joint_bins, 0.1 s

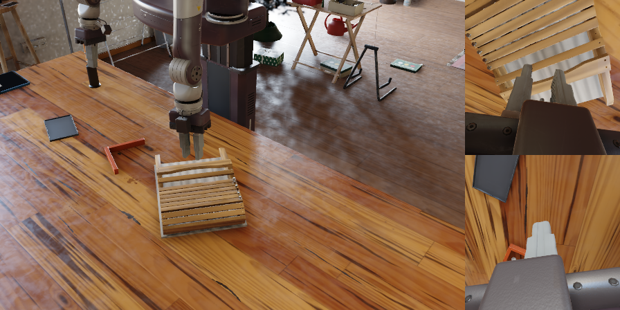R joints 7 16 47 122 -13 -13 81, 305 -210 206, 15 3 -99, -96 -25 -15, 0. L joints 27 36 43 86 -23 9 15, 393 375 157, 7 10 -99, 34 -94 -8, 27. Torso joints 843. Base. Camera 1026 1089 825, -60 -55 -58, -67 74 0

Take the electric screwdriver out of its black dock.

128 128 128 128 128 128 128 1 116 122 127 135 128 130 123 81 128 128 128 128
